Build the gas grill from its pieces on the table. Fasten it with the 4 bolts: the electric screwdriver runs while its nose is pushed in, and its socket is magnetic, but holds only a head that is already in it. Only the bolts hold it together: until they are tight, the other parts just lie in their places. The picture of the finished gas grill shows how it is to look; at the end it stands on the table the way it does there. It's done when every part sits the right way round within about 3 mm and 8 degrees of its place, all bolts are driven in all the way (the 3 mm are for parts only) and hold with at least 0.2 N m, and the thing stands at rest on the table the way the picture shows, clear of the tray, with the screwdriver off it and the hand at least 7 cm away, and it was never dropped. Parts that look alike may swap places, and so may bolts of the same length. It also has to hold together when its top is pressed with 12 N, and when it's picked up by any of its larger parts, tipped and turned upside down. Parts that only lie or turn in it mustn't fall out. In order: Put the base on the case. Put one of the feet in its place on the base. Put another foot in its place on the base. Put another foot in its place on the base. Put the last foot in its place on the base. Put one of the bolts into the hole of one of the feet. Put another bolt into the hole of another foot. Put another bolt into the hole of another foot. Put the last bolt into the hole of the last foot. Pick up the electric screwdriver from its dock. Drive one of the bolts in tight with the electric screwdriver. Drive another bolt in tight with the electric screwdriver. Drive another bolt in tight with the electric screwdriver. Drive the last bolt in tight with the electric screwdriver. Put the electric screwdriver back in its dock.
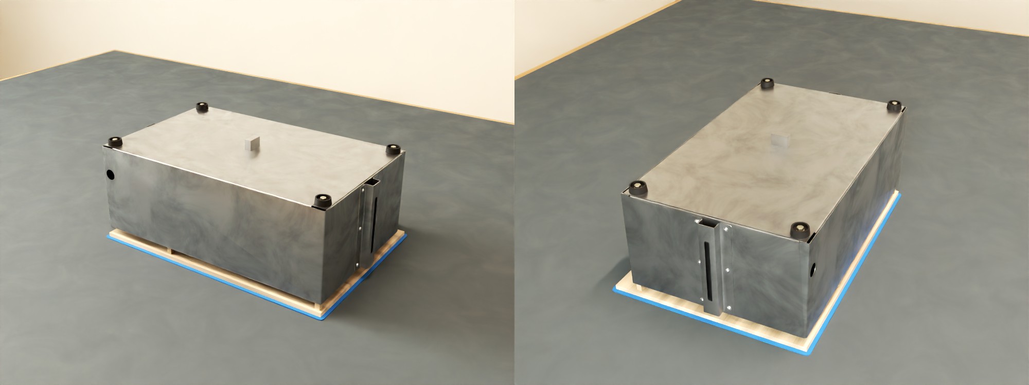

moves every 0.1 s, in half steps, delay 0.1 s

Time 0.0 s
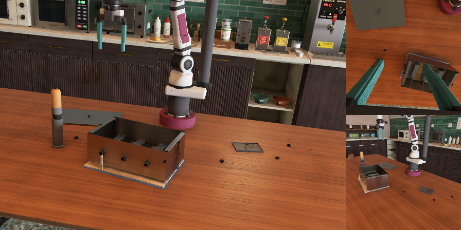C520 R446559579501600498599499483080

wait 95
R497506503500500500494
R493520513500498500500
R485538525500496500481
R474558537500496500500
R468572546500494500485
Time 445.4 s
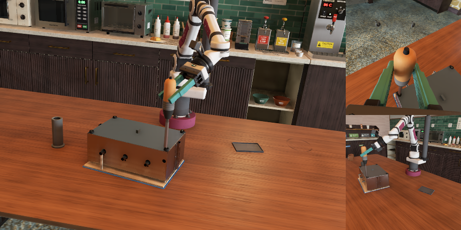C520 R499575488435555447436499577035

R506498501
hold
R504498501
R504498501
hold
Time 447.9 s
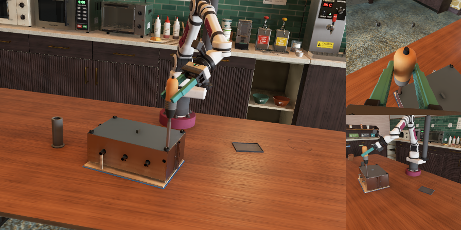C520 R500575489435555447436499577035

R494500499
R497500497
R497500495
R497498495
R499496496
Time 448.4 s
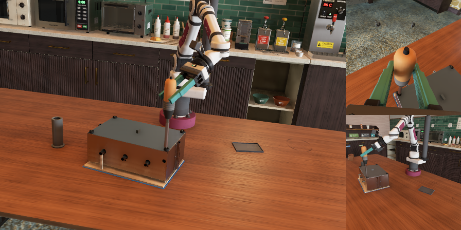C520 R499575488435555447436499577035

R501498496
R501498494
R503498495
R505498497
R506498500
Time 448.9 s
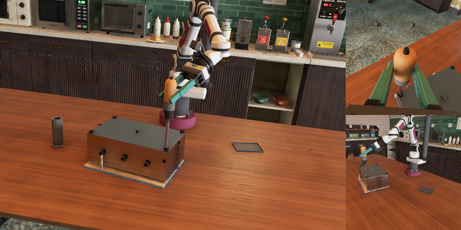C520 R499575487435555447437499577035

R508500502
R503500503
R499500504
R499498504
R499498504
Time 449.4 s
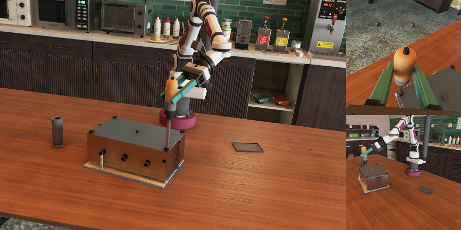C520 R500575487435555447436499577035

R499498504
R499498504
R499498504
hold
R500500500
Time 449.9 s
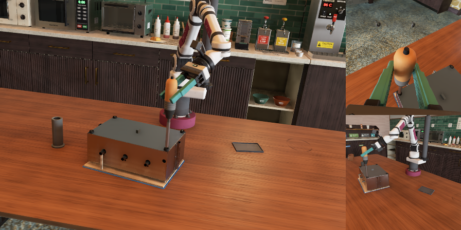C520 R500575488435555447436499577035

R500500498
R503498497
R502498499
hold
hold
hold
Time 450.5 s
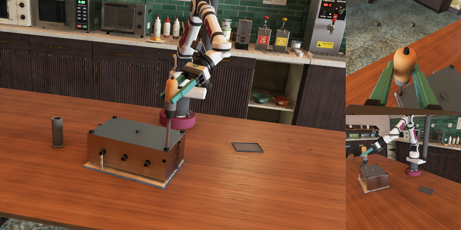C520 R500575488435555447436499577035

hold
R500500500
R500504500
R500508500
R500510500
R500508500
hold
R500508502
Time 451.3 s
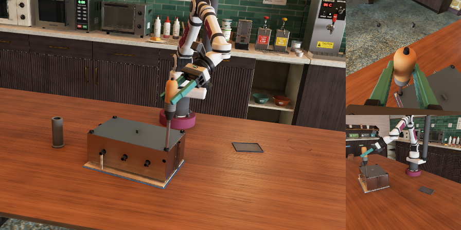C520 R500576488435554447436499577035

hold
R502508500
hold
R500510500
hold
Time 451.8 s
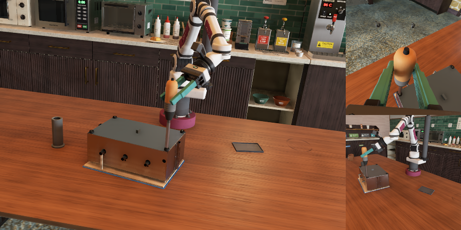C520 R500576488435554447436499577035

R500508500
hold
hold
hold
hold
hold
R500510500
hold
R500508500
hold
hold
hold
R500510500
hold
R500508500
hold
hold
hold
hold
hold
hold
R500510500
hold
R500508500
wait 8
R500510500
hold
R500508500
hold
hold
hold
hold
hold
hold
R499502498
R499498496
R500500500
R500502506
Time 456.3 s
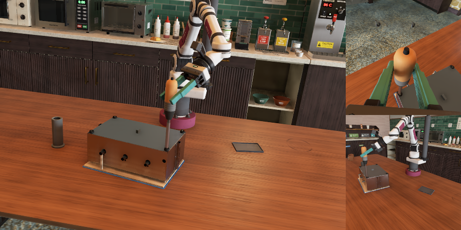C520 R500575487435555447436499577035

R500504508
R500504508
R497504503
R496502501
R494502499
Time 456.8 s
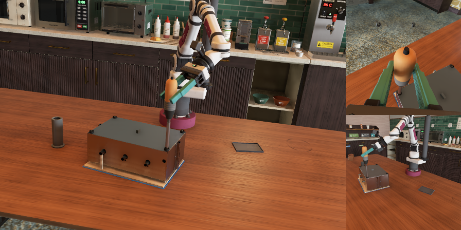C520 R500575489436555447436500577035

R495502497
R495502495
R498502493
R500502494
R502502492
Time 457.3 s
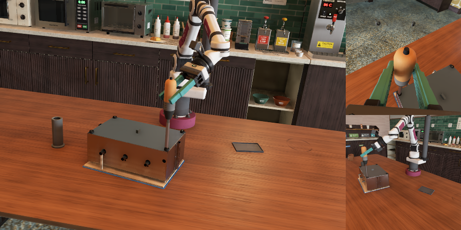C520 R499575488436556448436499577035

hold
R503502495
R507502498
R506502500
R505504503
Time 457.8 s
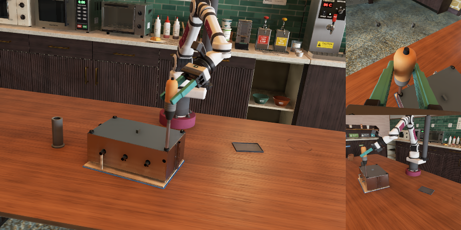C520 R500575487435554447436499577035

R505504505
R502504507
R500500506
R500500508
R498500508
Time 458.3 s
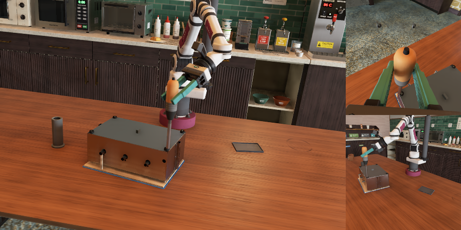C520 R501575488435554446436500577035

R497500503
R496502501
R496502499
hold
R498502500
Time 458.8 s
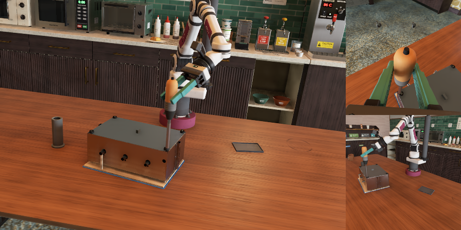C520 R500575488435554446436500577035

R499502498
hold
hold
hold
R500502502
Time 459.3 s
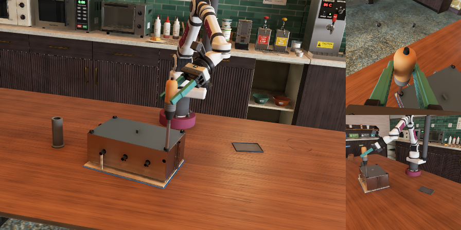C520 R500575487435555447436500577035

hold
hold
hold
hold
hold
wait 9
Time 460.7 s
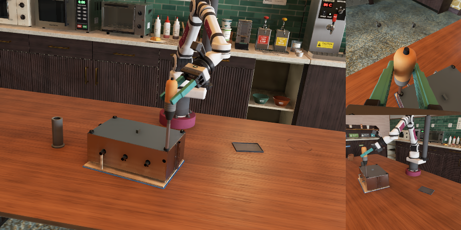C520 R500575487435554447436500577035

hold
hold
hold
hold
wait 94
R500498502
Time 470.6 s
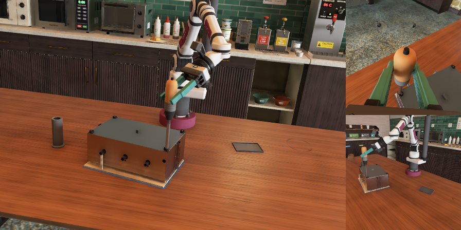C520 R500575487435554447436500577035

R500492502
R500488502
hold
hold
hold
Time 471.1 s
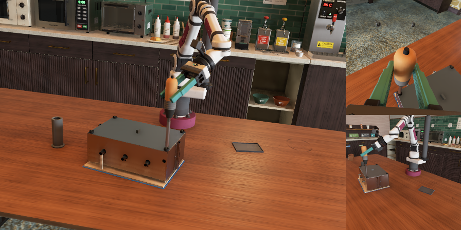C520 R500574488435555447436499577035

hold
hold
hold
hold
hold
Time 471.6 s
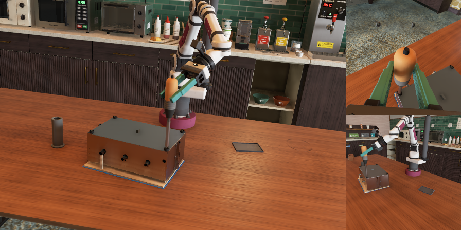C520 R500574488435555447436499577035

hold
hold
hold
hold
hold
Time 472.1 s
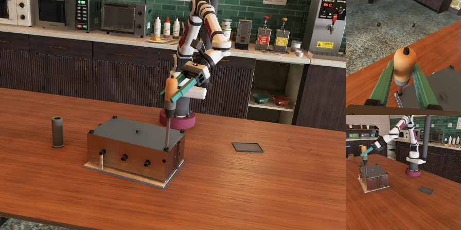C520 R500574488435555447436499577035

hold
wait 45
R500498500
R494498499
R488498499
R486498499
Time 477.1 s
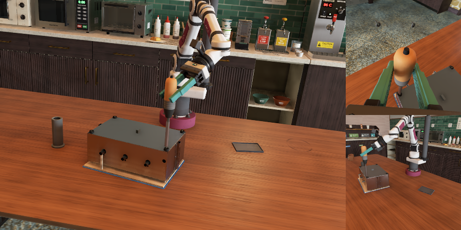C520 R499574487435555447436499577035

R488496497
hold
hold
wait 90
R509498504
R519498507
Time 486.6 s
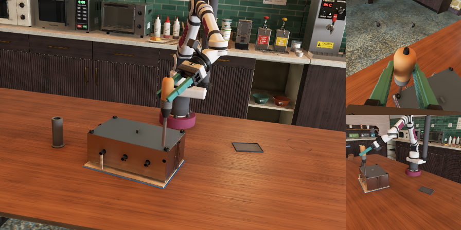C520 R497574487435555447436499577035

R517502506
R508508502
R502508500
hold
R500500500
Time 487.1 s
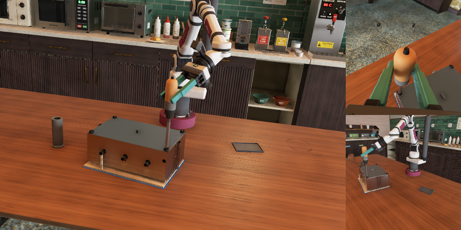C520 R500575488435555447436499577035

R500502500
R500502502
R497500503
R497500503
R498500501
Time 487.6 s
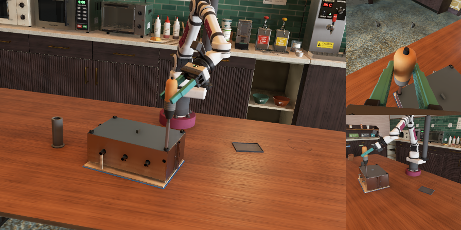C520 R500575488435554447436499577035

R496500499
R497500497
R497500495
hold
R499500496
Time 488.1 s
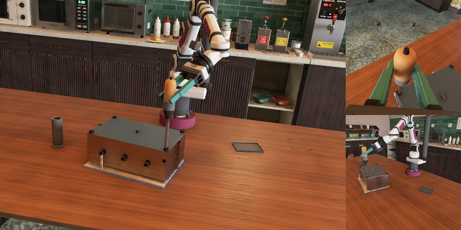C520 R499575488436556447436499577035

R501500494
R503500497
R504500501
hold
R501500502
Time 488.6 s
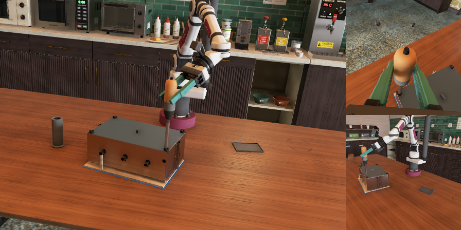C520 R499575488435555447436499577035

R503500503
R503500503
hold
hold
hold
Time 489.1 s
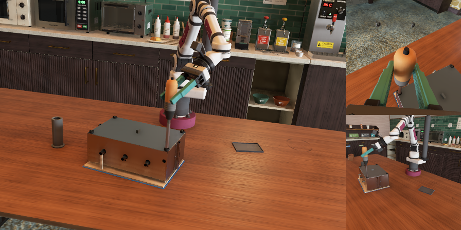C520 R500576488435555447436499577035

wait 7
R500502498
R500506498
R502510500
R502512500
R500508500
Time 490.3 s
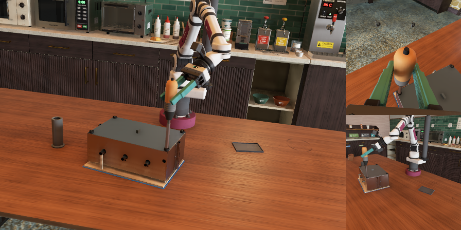C520 R500576488435555447436499577035

hold
hold
R500508500
hold
hold
